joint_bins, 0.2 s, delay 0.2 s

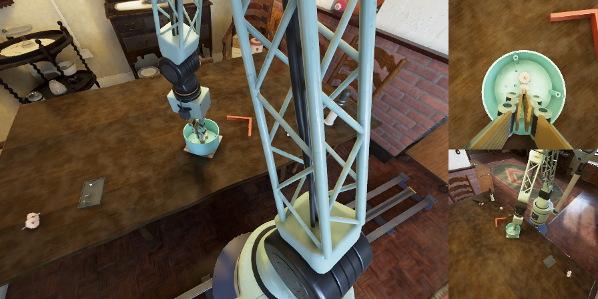R joints -10 25 134 -25 16 -101, 587 58 85, 11 -10 -99, -71 -70 -1, 3. Torso joints 7. Base. Camera 48 180 670, 56 -25 -79, -41 -91 0

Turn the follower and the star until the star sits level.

128 128 128 128 128 128 23 128 128 128 128
